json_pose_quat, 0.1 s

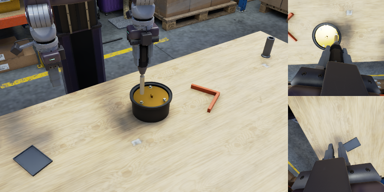R 413 -276 990, -2 0 -100, 100 -7 -2, 16. L 505 5 1027, 0 -1 -100, -24 -97 1, 34. Base. Camera 1207 -425 1517, -67 41 -62, 53 85 0
{"right": {"position": [0.413, -0.276, 0.990], "rotation": [0.007, -0.731, -0.683, 0.004], "gripper": 0.016}, "left": {"position": [0.505, 0.005, 1.027], "rotation": [0.007, 0.993, -0.121, 0.001], "gripper": 0.034}, "base": [0.000, 0.000, 0.000]}

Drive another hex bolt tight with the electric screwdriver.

{"left": {"position": [0.505, 0.005, 1.026], "gripper": 0.024}}
